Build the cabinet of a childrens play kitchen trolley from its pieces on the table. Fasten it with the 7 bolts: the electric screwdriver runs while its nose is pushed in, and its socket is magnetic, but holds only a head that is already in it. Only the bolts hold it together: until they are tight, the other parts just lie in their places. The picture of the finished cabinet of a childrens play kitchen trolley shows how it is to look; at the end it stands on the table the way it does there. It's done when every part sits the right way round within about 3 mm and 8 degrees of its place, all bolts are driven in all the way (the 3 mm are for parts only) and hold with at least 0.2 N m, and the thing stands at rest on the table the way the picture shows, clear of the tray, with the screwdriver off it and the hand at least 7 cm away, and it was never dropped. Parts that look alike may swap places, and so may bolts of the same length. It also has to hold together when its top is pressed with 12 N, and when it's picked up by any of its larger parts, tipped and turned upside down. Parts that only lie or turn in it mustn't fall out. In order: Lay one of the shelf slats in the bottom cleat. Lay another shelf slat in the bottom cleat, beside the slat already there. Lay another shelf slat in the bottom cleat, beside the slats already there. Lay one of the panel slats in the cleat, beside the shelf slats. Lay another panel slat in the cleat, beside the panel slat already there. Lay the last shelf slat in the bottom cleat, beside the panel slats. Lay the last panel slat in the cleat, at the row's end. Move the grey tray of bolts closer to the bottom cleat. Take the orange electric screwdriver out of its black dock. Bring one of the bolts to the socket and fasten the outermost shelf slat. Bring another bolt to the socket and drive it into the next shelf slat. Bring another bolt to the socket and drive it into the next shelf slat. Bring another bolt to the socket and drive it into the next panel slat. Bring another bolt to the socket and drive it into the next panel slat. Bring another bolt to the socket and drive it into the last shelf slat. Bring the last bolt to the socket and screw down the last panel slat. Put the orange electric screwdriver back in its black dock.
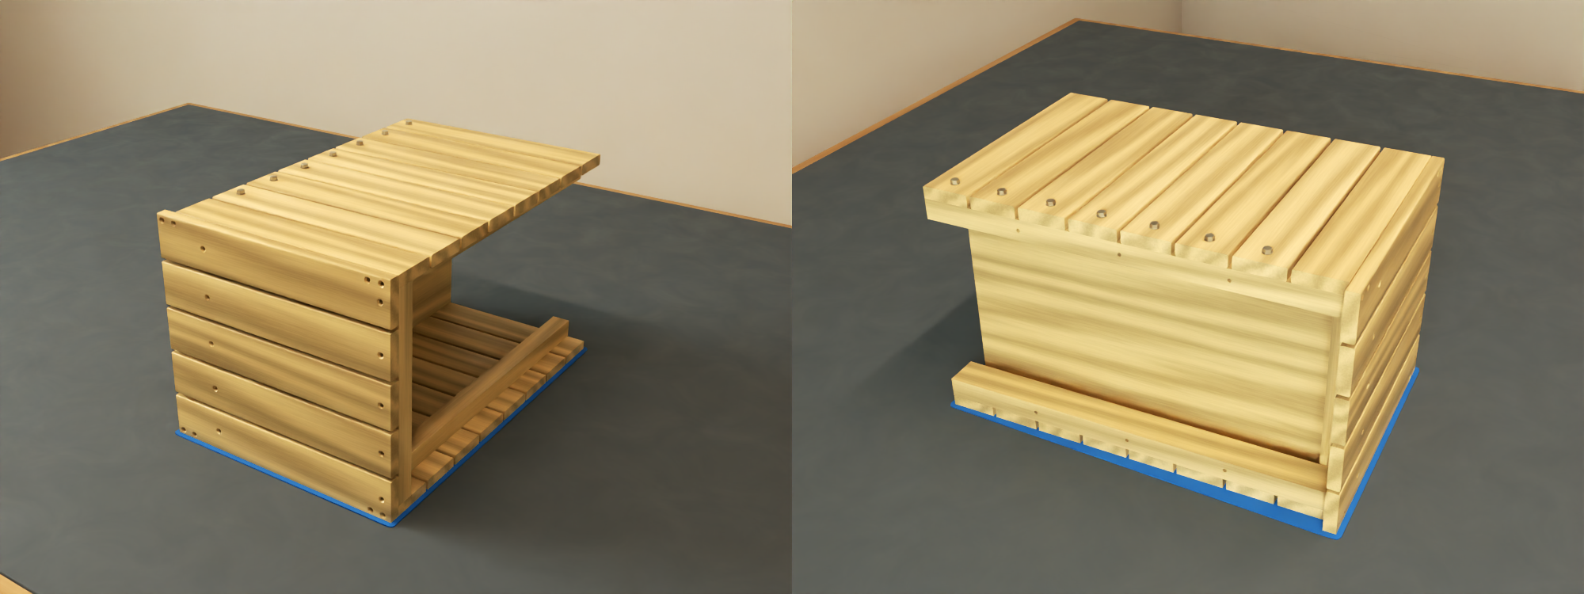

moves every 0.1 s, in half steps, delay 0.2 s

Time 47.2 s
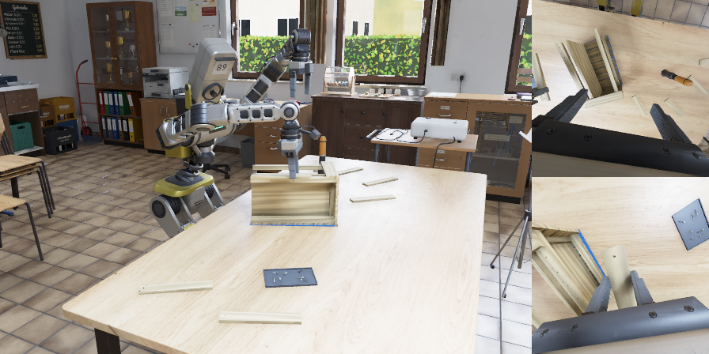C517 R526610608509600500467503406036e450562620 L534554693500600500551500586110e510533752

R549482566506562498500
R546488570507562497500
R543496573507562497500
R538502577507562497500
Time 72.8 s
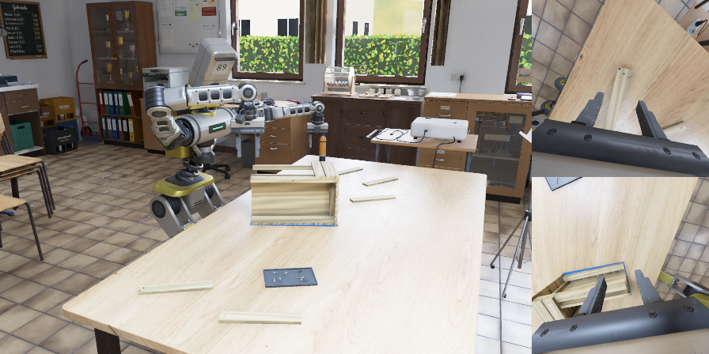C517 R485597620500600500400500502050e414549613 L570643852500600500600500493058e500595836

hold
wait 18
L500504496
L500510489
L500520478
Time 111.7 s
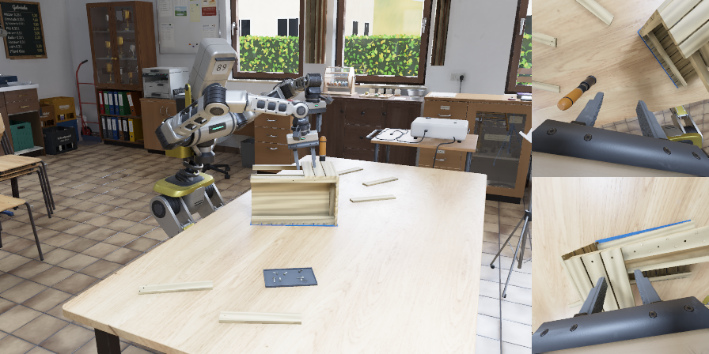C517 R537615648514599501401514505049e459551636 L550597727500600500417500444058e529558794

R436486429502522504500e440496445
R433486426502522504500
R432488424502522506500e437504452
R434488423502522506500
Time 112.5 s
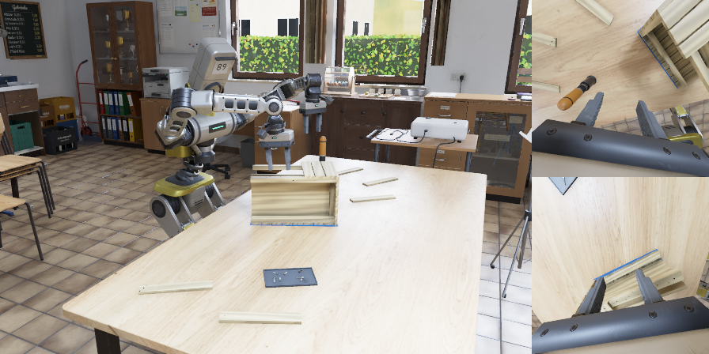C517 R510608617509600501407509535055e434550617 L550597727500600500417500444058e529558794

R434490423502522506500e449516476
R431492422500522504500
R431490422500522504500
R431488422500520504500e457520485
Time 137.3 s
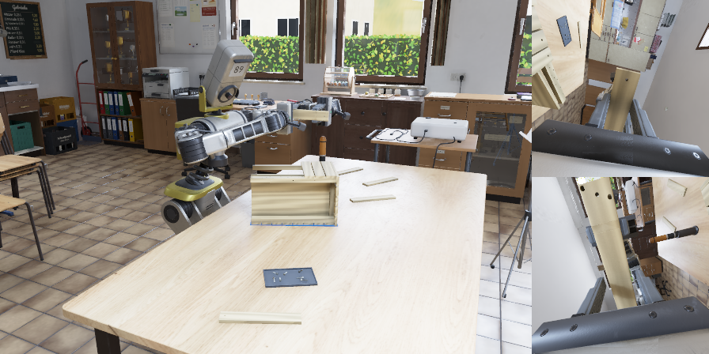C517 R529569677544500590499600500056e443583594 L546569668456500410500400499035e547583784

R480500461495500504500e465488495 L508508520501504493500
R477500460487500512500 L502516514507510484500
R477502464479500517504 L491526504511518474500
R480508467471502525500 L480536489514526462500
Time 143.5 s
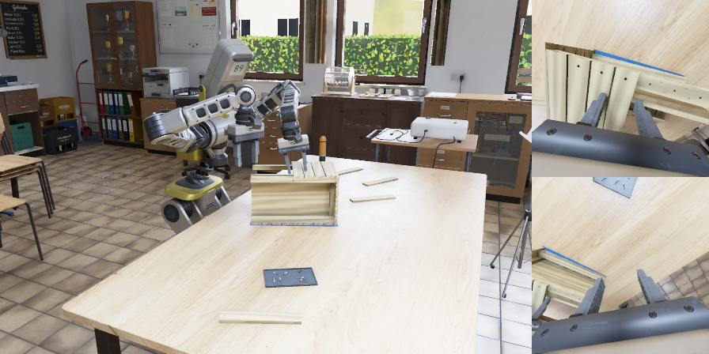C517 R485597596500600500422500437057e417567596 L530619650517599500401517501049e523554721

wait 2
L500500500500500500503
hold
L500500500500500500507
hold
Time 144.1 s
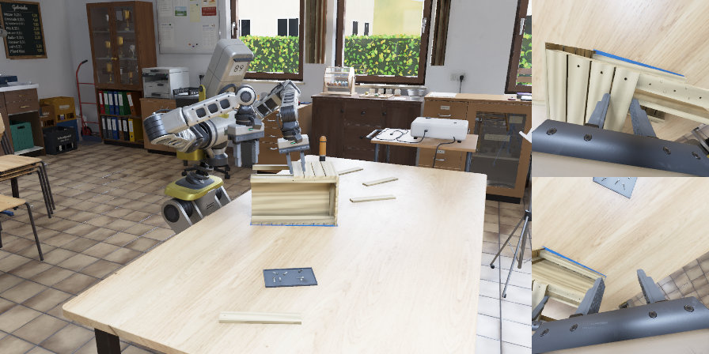C517 R485597596500600500422500437057e417567596 L530619650517599500401517501037e523554721

hold
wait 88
L500498500500500500504
L500492500
L503486501500498500500
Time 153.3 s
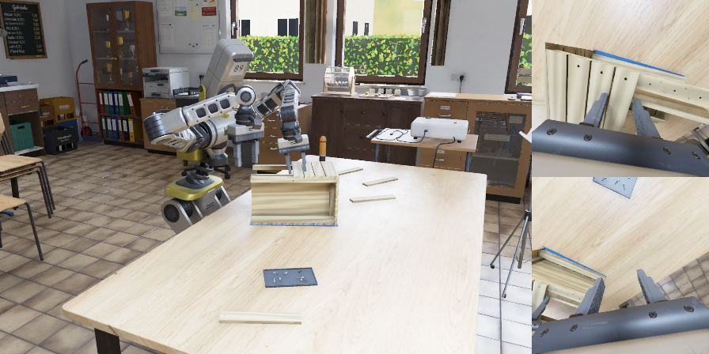C517 R485597596500600500422500437057e417567596 L530619650517599500401517501044e523554721

L506478508500496500500
L511474521498492501500
L519476540496484502500
L530480557496474502505
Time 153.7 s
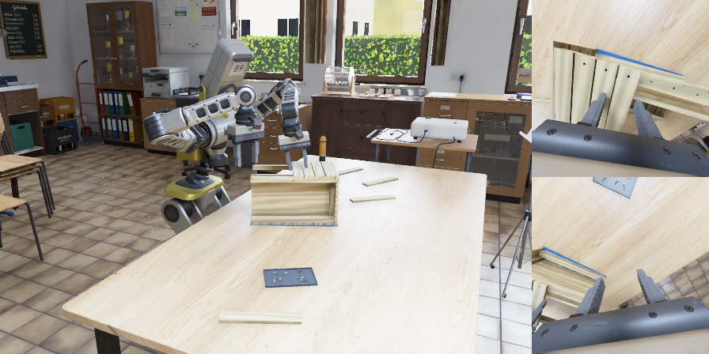C517 R485597596500600500422500437057e417567596 L531616652517599500401517499048e523553722

L540484572497468503500
L543490579495466504497
L545492583494464502500
L545492583494464502500e515480578
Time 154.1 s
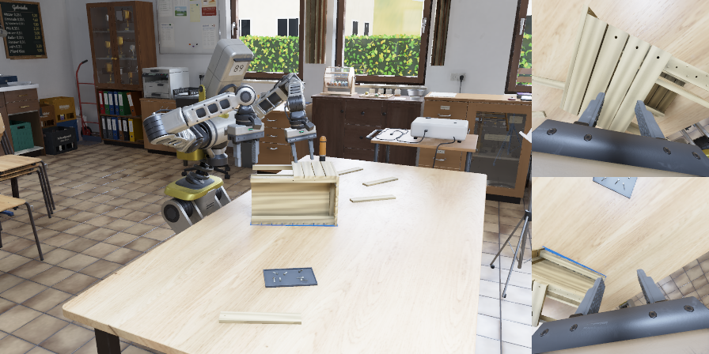C517 R485597596500600500422500437057e417567596 L538612665515599500403514479053e528548734

L544492581497464503500
R498500501 L542492580497464503500
L542490580497464503500
L542488580496464502500
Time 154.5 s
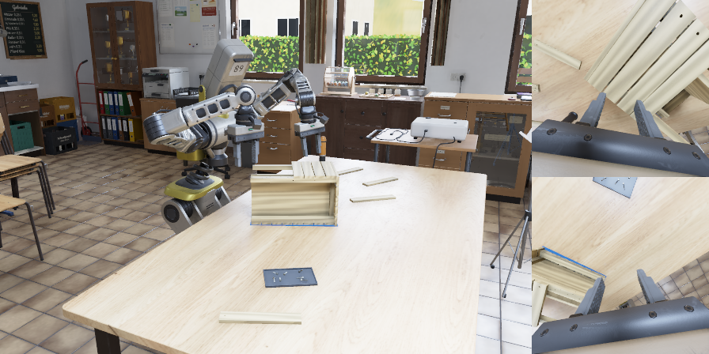C517 R485597596500600500422500437057e417568596 L547610683513599500412511453050e532544751

L541488583496462502500
L541490585497462503504e497498571
L543490584497464503500
L545490583497464503503e506522571
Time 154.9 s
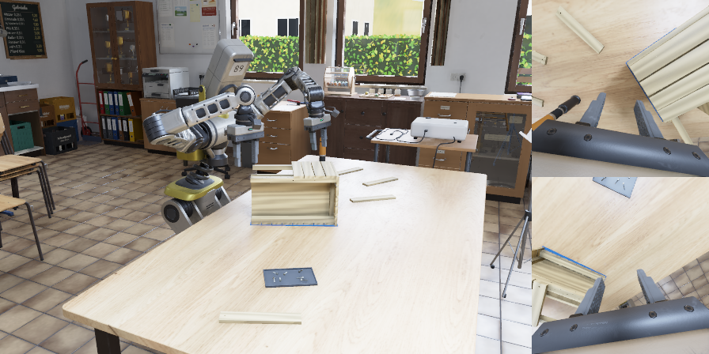C517 R485597597500600500422500437057e417568596 L556608700511599500429508431051e534543768

L545492583497464503500
L545494583497464503500e506538567
Re499492503 L543492584499464503500
L546494585499464503500e497528555
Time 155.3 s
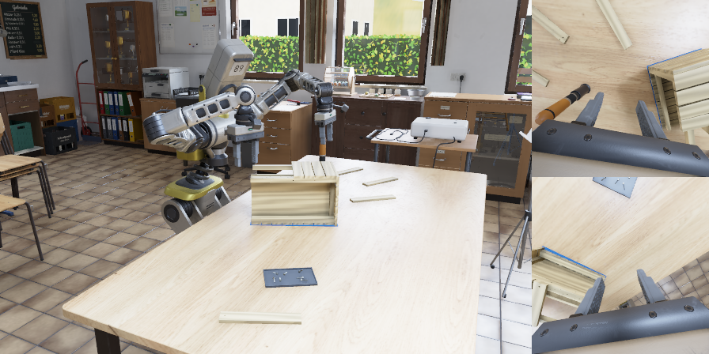C517 R485597597500600500422500437057e417568596 L566606718508600499450504414057e534547783

L546492585499464503500e497534551
L546494585499464503500
L545494583499462503500
L543494584499462503500
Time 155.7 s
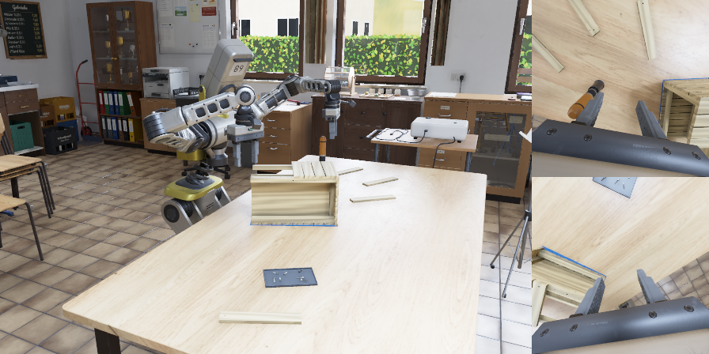C517 R485597597500600500422500437057e417567596 L576604737506600500475501403057e534554796

L545494583499464503500
L545494583499464503500
L546492585499464503500
L548490584501464502500
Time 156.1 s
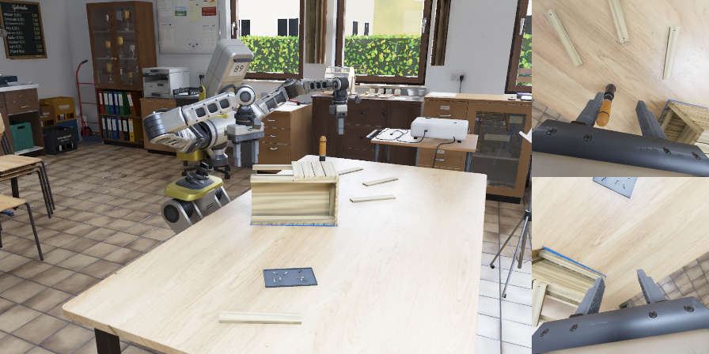C517 R485597597500600500422500437057e417567596 L585603755504600499503499400057e532559803

L545490583501464502500
L542492580501464502500
L537494574501468502500
L530496563501474502500
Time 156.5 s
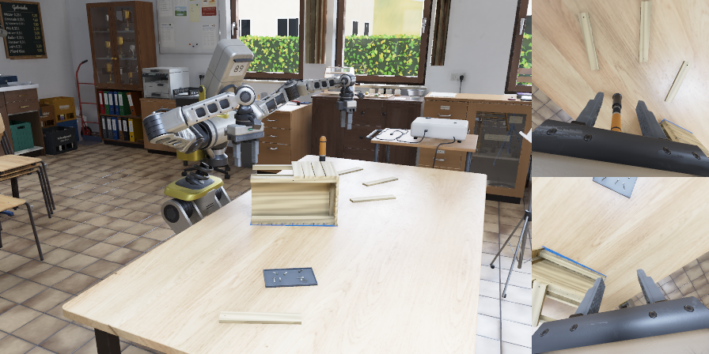C517 R485597597500600500422500437057e417567596 L595601773502600500530499405057e532561805

L522496543501480502500
L514498524500488500500
hold
L502500504502498499500
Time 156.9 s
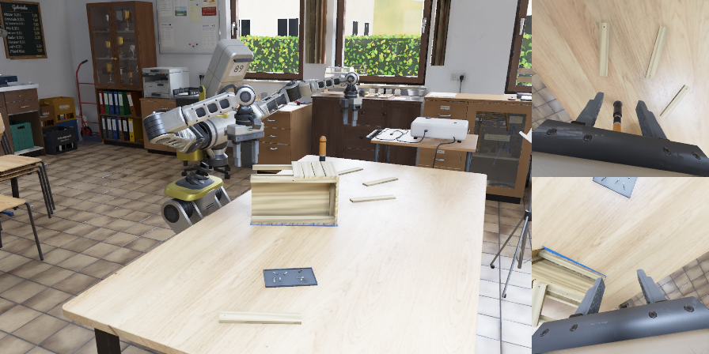C517 R485597597500600500422500437057e417567596 L601600785500600500547500412057e533562803

hold
hold
hold
R497500499 L502500495 B499500495
R490500496500502500500 L505500485500504500500 B496500487
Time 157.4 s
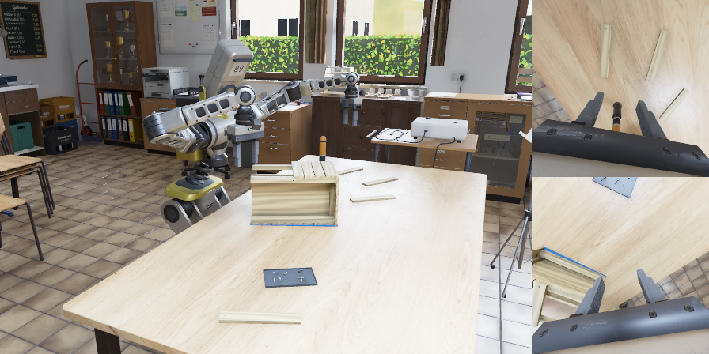C517 R485597597500600500422500437057e417567596 L602600786500600500548500412057e534562803

R477500492500506500500 L511498469500506500500 B493500476
R465500488500508500500 L514498455500508500500 B490500466
R461500488500510500500 L515500448500508500500 B488501456
R459500491500510500500 L513500447500508500500 B485501448
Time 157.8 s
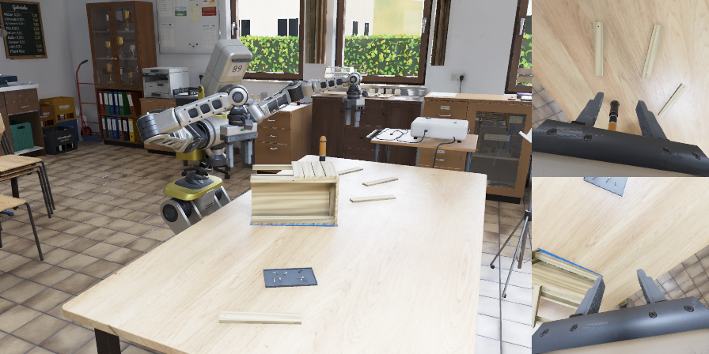C517 R476597595500600500419500442057e409568598 L604600777500600500543500410057e537561797

R461500494500508500500 L510500451499508498500 B483501440
R463500494500506500500 L505500455499508498500 B481501433
R468500496500506500500e478506509 L502498458500508500500 B480501428
R474498500501506502500 L501498465500506500500 B479501424
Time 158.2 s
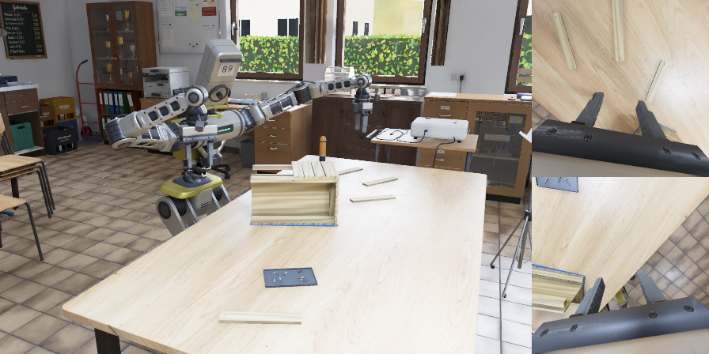C517 R443597593500600500408500461057e379573608 L606600743500600500522500403057e544561776

R479498502500504500500e483496511 L498500473500504500500 B478502422
R484502502500504500500 L498500479 B478502420
R491498504 L497500488499502498500 B478502420
R496500502 B478502421
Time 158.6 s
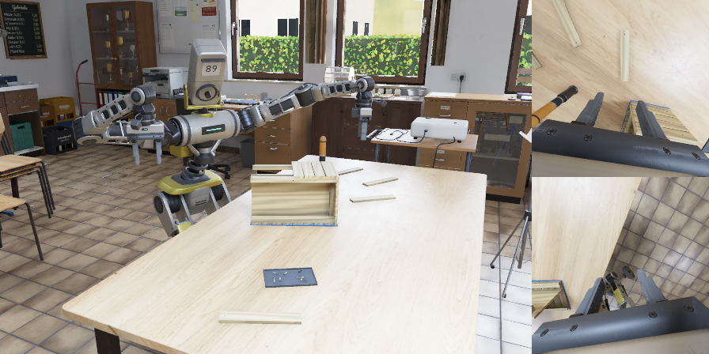C517 R400597601500600500401500487057e343575632 L598600702500600500495500400057e545560749

R502500499 L502500504 B479501424
R507498497 L505500511 B480501429
R512500493501496502500 L509500516500498500500 B482501435
R518500492e512494487 L514500523500496500500 B484501441
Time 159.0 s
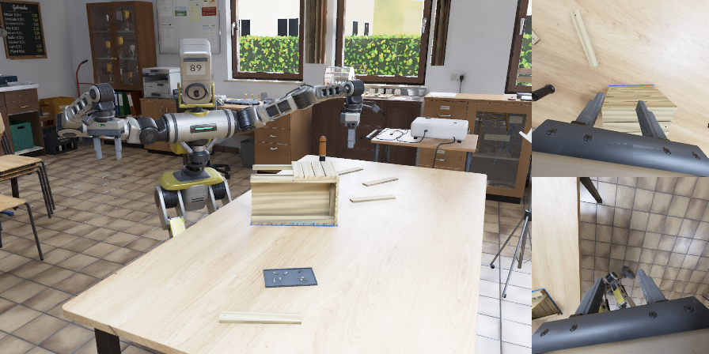C517 R364597620500600500401500512057e316575664 L580600670501600500471500404057e541560728

R524500490500494500500 L518502529501494502500 B486501448
R526500485500494500500 L520502533501492502500 B488501457
R529498482498492501500e515484479 L524500538498492501500 B491500467
R532500478500492500500 L528500542500492500500 B493500477
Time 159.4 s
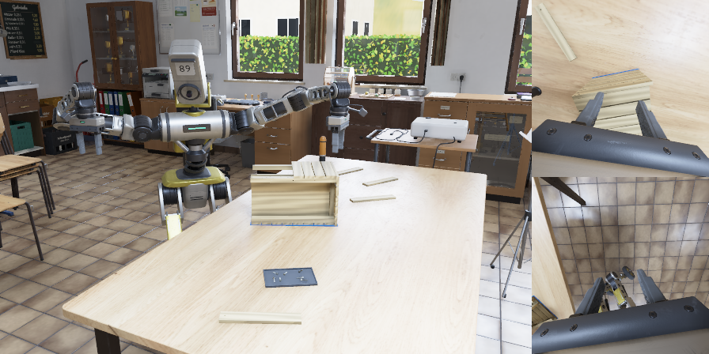C517 R344598637500600500404500526057e304573688 L565600653500600500456500410057e536561716

R533502476500492500500 L528500542500492500500 B496500487
R536500477500492500500 L529500544500492500500
R533500480500492500500 L528502542500492500500
R524500484500494500500 L521502530500494500500
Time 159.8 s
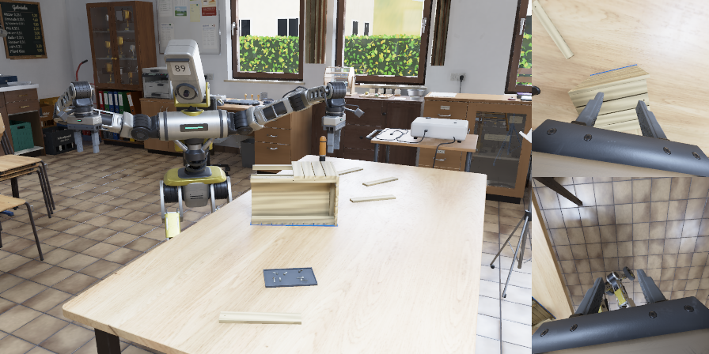C517 R341597641500600500404500528057e302569695 L563600654500600500455500411057e537561719

R511500491500496500500 L509500518500496500500
R505500496e503504492 L503498507
R502500499
hold
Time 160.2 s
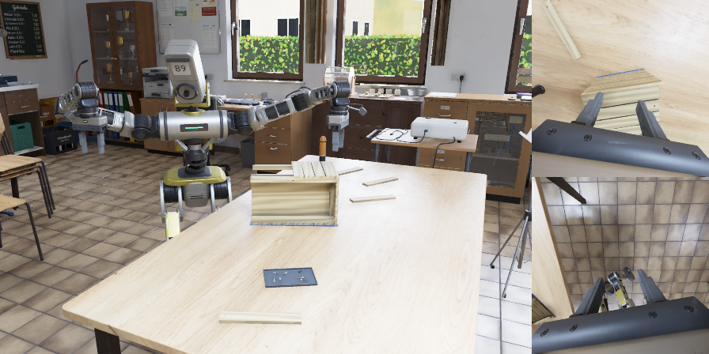C517 R347597638499600500403499524057e305566692 L568600660500600499459500409057e540562725

hold
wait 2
L500500500
B495500502
R505500496 L505500507500498500500 B483500507
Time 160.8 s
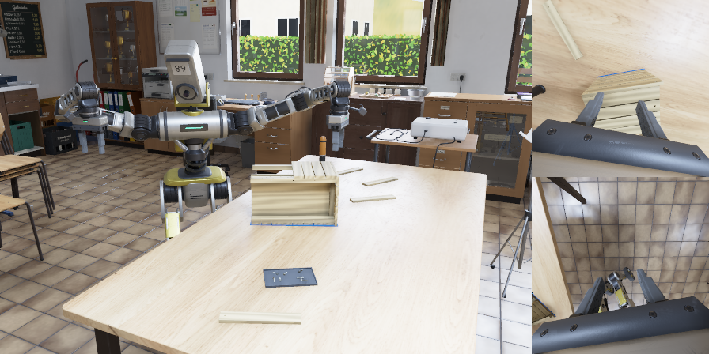C517 R347597638499600500403499523057e305567691 L568600661500600500459500409057e540562725

R513498495500496500500 L510498520 B468500514
R519496494 L514498529498496501500 B454499519
R519498494498496501500 L514498529498494501500 B446499522
R515500494500496500500 L511498521 B445499523
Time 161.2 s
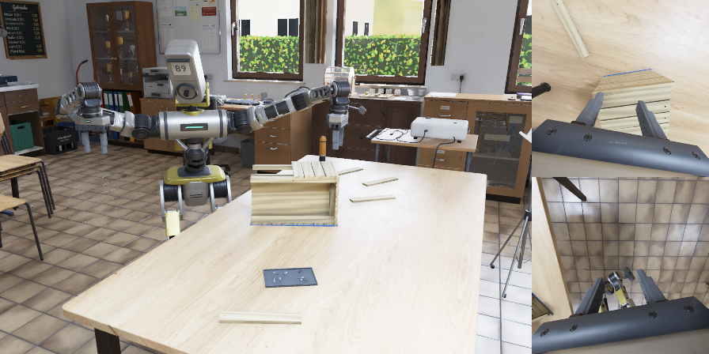C517 R349598642499600501402499520057e306566694 L569600672500600500462500407057e540563735

L505498513 B450499522
R501502497 L500502500 B460499517
R490502502500502500500 L494500485502502499500 B475499511
R480502504500504500500 L489500472502504499500 B491500504
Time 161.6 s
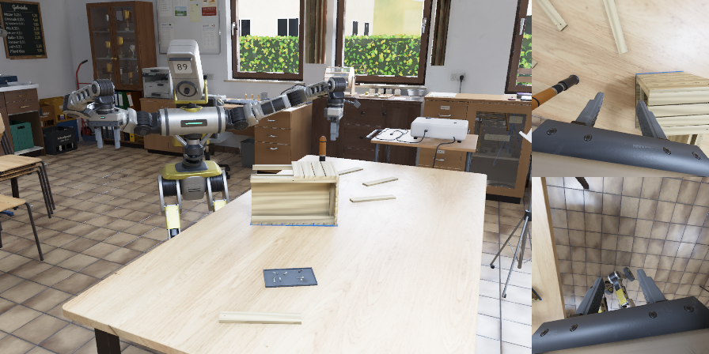C517 R355597659499600500401499511057e307564707 L571600709500600499471499404057e536564770

R480502504500506500500 L486502467502504499500
R484502504 L491504473500504500500
R490498506500502500500 L495500487
R495498504
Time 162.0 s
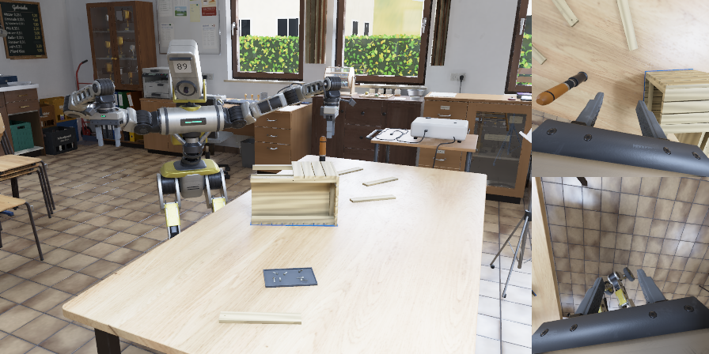C517 R352597665499600500401499512057e304566713 L568600714500600500471500404057e534563775

R498500501 L498500496
hold
hold
hold
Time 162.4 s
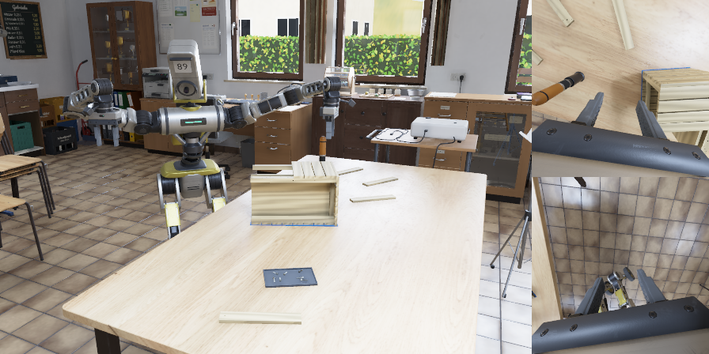C517 R350597666499600500401499513057e303567714 L567600712500600499470499405057e533563773

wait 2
L501500502 B502500503
R507500497500498500500 L505500511500498500500 B508500512
R523500488500494500500 L513500527500494500500 B518500525
R539500480500492500500 L522502547500492500500 B528501540
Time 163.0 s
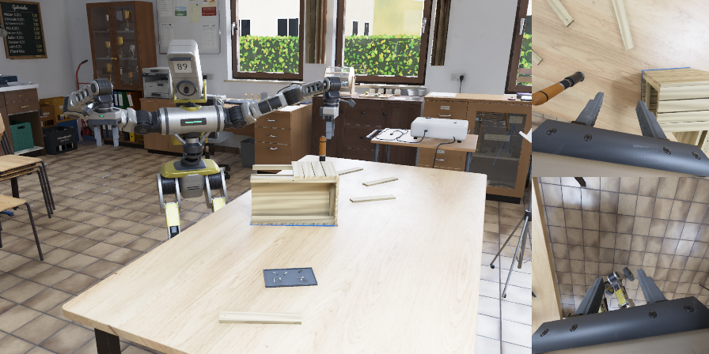C517 R350597665499600500401499513057e303567714 L568600712500600499470499405057e533563773

R549500478500490500500 L525504561500490500500 B537502552
R549500482500488500500 L520502565501488502500 B544503561
R542500487500490500500 L512502556501490502500 B548503568
R535502490500492500500 L505502543500492500500 B550503573
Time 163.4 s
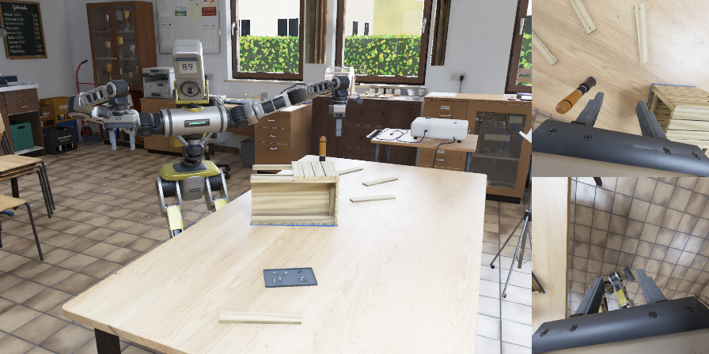C517 R375597647500600500400500496057e321564689 L581600730501600499486499401057e539565785

R524500496500494500500 L501500534500494500500 B551503574
R513500499 L501498519 B550503571
R502500499 L501500502 B546503566
R489500500498502501500 L501500487502502499500 B541503559
